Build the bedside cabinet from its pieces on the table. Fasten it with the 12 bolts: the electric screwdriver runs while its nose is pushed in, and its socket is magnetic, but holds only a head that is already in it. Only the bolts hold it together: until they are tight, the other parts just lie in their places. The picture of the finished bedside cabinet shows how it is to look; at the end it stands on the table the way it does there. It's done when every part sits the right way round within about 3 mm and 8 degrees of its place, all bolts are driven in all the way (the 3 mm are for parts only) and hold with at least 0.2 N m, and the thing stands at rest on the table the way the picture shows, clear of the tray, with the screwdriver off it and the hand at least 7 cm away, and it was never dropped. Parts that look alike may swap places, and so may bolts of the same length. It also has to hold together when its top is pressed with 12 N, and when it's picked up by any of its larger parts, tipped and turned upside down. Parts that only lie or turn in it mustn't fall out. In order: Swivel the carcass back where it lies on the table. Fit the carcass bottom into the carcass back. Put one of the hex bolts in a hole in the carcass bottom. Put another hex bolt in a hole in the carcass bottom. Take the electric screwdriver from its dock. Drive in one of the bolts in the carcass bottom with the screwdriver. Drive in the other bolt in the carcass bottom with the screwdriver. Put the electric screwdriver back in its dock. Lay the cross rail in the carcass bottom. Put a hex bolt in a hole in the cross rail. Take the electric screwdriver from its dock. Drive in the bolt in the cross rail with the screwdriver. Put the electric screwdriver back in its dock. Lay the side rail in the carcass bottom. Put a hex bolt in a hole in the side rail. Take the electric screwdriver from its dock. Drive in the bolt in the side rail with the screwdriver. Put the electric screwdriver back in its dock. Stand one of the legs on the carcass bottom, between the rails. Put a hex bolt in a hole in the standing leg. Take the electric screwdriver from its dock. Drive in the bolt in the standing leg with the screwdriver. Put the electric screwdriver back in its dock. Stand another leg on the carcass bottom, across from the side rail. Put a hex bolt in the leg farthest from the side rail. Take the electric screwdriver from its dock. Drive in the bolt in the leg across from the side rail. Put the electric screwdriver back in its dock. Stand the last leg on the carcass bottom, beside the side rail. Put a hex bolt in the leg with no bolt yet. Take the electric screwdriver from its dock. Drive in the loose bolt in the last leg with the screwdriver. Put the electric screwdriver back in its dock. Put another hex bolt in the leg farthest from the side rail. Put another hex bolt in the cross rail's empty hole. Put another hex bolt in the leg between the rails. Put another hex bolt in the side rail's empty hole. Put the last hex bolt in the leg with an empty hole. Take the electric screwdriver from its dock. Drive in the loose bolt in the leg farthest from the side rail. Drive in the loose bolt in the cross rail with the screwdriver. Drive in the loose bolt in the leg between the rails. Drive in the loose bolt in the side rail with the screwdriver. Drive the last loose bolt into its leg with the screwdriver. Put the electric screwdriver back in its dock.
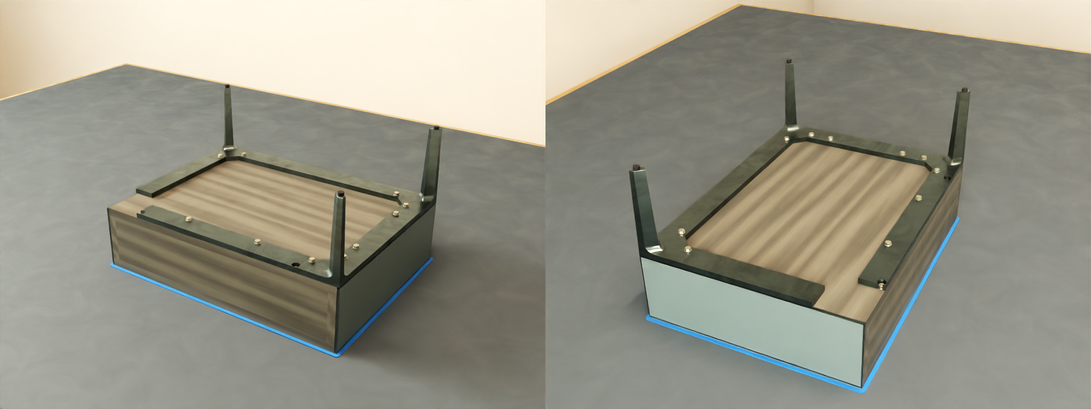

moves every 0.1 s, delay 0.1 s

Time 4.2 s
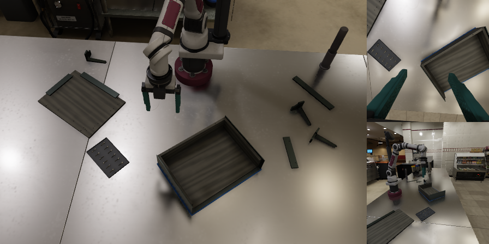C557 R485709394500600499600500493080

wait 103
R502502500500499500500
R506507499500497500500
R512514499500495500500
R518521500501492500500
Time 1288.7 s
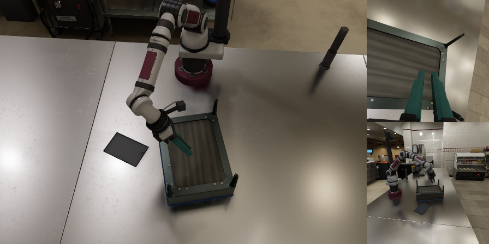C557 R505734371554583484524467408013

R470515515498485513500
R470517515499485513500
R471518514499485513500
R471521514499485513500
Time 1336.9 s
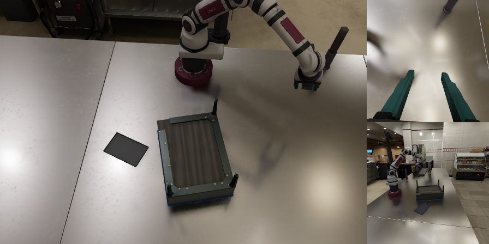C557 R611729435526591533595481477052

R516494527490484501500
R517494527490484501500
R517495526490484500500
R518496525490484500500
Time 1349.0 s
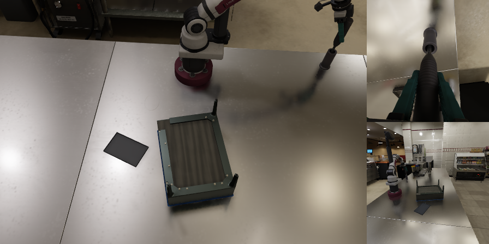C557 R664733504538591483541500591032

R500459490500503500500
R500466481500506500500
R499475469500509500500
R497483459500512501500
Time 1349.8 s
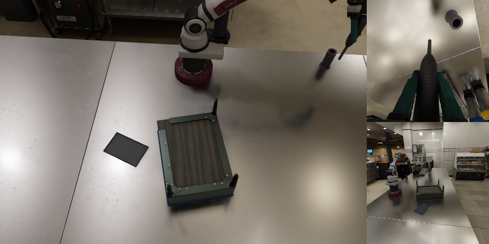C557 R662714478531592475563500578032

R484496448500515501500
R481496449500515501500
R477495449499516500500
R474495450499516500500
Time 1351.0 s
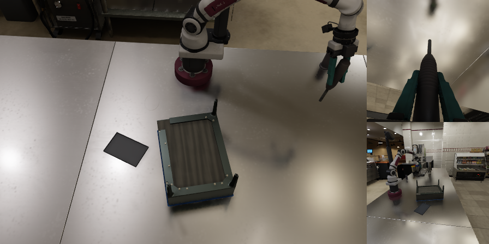C557 R623711420507592462598500520032

R451499470499516501500
R449499473500516501500
R448499476500517500500
R449499479499516501500
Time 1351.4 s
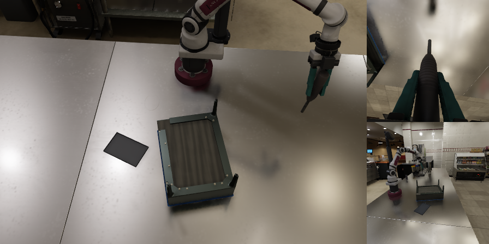C557 R605711410500592461600500500032

R447500482499516501500
R445502485500516501500
R443503489500517501500
R443503493500517501500
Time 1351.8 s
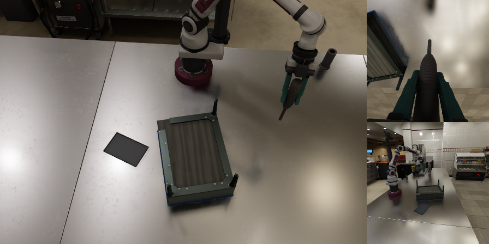C557 R583711403491592461597500478032

R444503499499516501500
R445503503499516501500
R444503506500517501500
R444503508500517501500
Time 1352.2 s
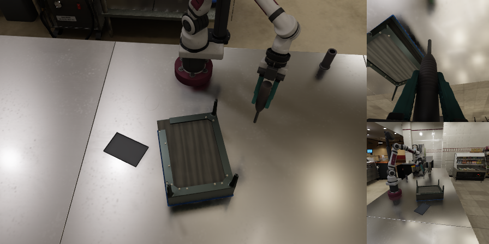C557 R559713402482591463590500456032

R446504512500516502500
R449504516500516502500
R455506518500515501500
R463507517500512501500
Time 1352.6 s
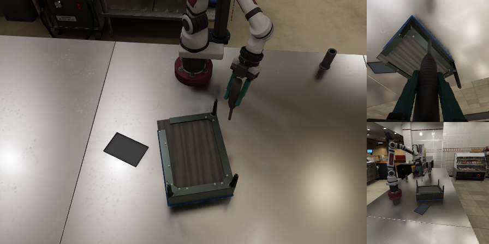C557 R535715408473591468576500435032

R473509514500509501500
R481510510500506501500
R490509506
R497505503
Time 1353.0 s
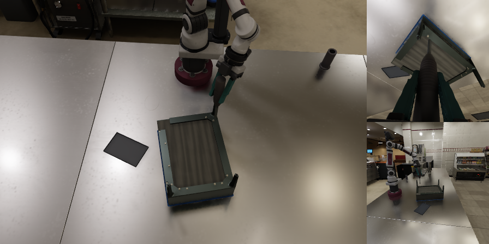C557 R527719413470591471570500428032

R500502501500501500500
hold
hold
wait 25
R500501500
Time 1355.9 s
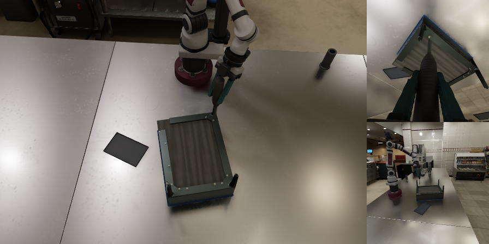C557 R527720413469591471569500428032

R500506501
R500511501
R500512501
R500510500
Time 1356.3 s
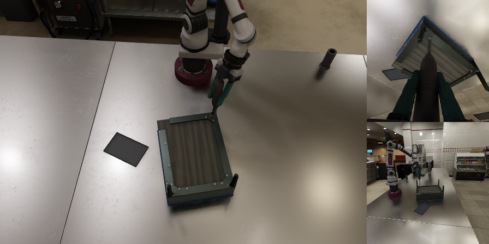C557 R527724413469591471569500428032

R500507500
R500506500
R500505501
hold
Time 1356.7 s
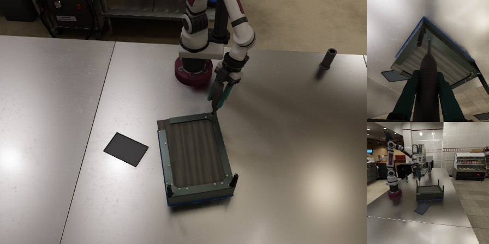C557 R527726413469590471569500428032

hold
R500503500
R500503500
hold
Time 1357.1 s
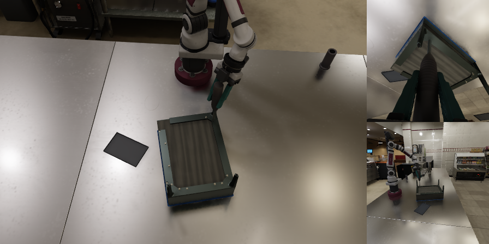C557 R527727413469590471569501428032

R500503500
hold
R500503500
hold
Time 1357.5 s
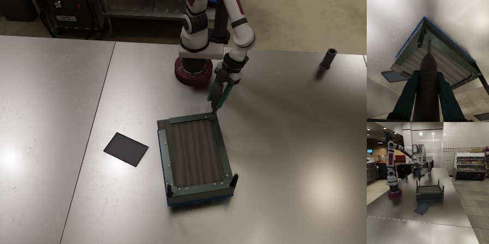C557 R527727413469590471569501428032

R501503500
hold
R500503499
hold
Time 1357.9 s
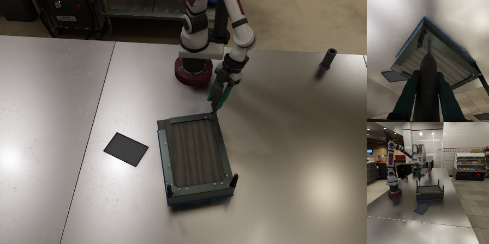C557 R527727413469590471569501428032

R500503500
hold
R500503500
hold
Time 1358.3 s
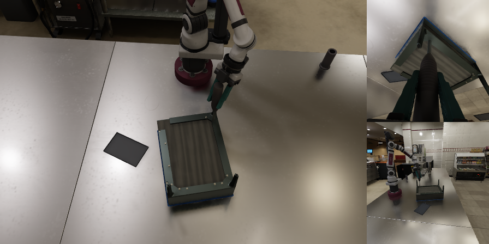C557 R527727413469590471569501428032

R500504500
hold
hold
hold
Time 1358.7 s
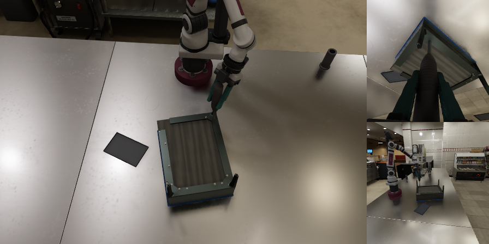C557 R527728413469590471569501428032

hold
hold
R500504500
hold
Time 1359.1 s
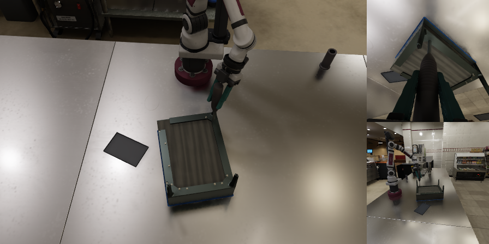C557 R527728413469590471569501428032

hold
hold
hold
hold
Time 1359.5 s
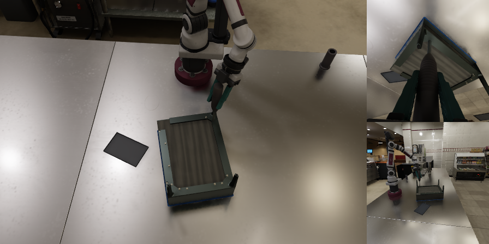C557 R527728413469590471569501428032

hold
R500504500
hold
hold
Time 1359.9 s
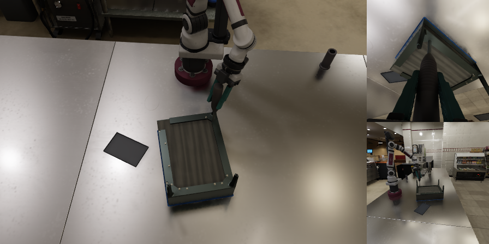C557 R527728413469590471569501428032

hold
hold
hold
hold
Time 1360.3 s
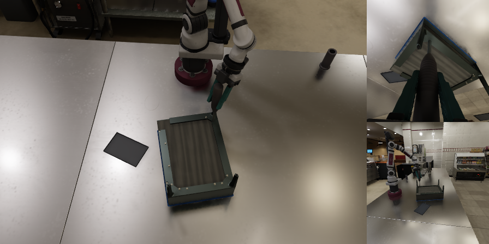C557 R527728413469590471569501428032

hold
R500504500
hold
hold
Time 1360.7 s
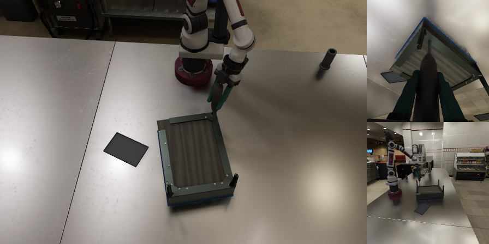C557 R527728413469590471569501428032

hold
hold
hold
hold
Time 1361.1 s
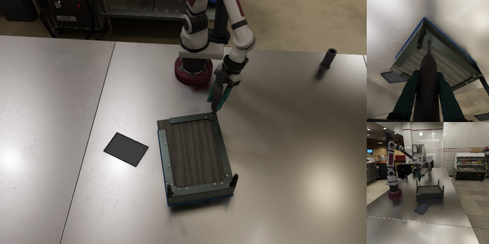C557 R527729413469590471570501428032

hold
hold
hold
R500504500
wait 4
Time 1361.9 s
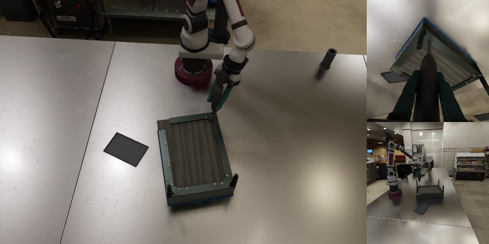C557 R527729413469590471569501428032

hold
R500503500
hold
R500504500
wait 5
R500503500
hold
hold
R500504500
hold
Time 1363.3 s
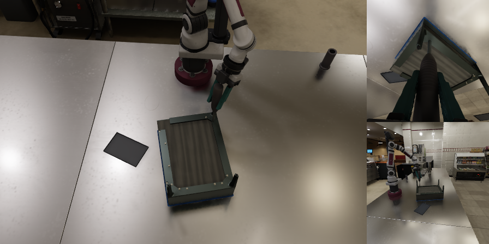C557 R527729413469590471569501428032

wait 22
R500501499
R501498499
R501492499
R500485498
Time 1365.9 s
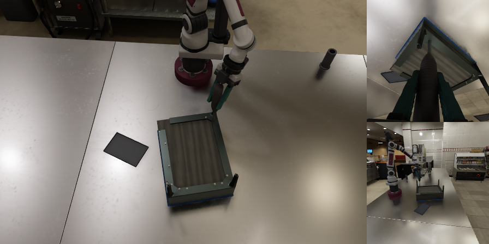C557 R527728413469590471569501428032

R498479492500499499500
R494478484
R489481474501498500500
R484486464501497500500
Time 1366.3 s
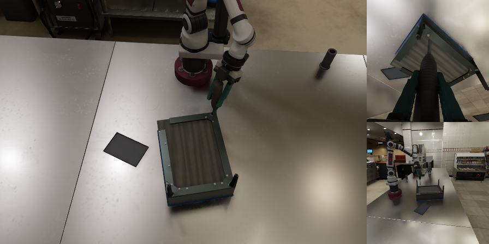C557 R525720408470591472570501429032

R480490458500497500500
R475493454499497500500
R470495454499496500500
R466496457499496500500
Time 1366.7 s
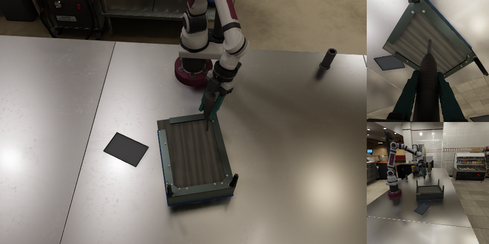C557 R516716391472592472573501432032

R461497460498496501500
R457498463497496501500
R458500467497497501500
R462502471498497502500
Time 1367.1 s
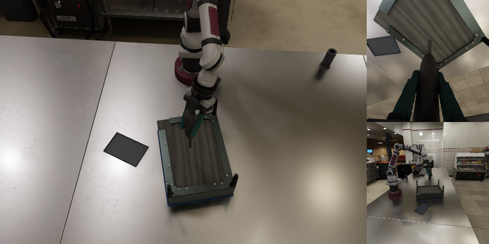C557 R499716375474592469577500436032

R469506477498498502500
R477508484498498502500
R486508492
R494507497
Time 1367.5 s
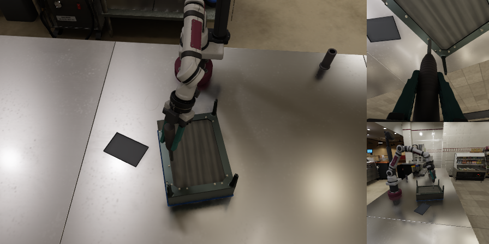C557 R488719366474591467579500438032

R499505499
hold
hold
hold
